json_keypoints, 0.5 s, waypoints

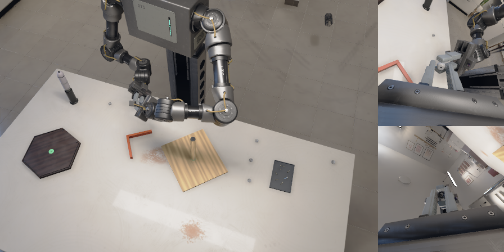R 390 25 184, 87 48 15, -24 66 -71, 18. L 398 40 196, -31 -74 -59, -92 7 38, 26. Base. Camera 1082 731 1402, -48 -29 -83, -49 87 -3
{"right": {"points": [285.5, -32.2, 166.5, 394.1, 12.5, 197.5, 385.0, 37.4, 170.9]}, "left": {"points": [434.5, 129.6, 267.8, 376.4, 42.1, 205.3, 419.0, 38.7, 187.6]}, "base": [0.0, 0.0, 0.000]}

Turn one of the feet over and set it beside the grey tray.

{"right": {"points": [285.4, -32.0, 166.6, 393.6, 13.9, 196.3, 385.3, 36.4, 172.2]}, "left": {"points": [434.6, 129.0, 268.2, 379.3, 41.7, 204.0, 416.4, 38.8, 188.6]}}
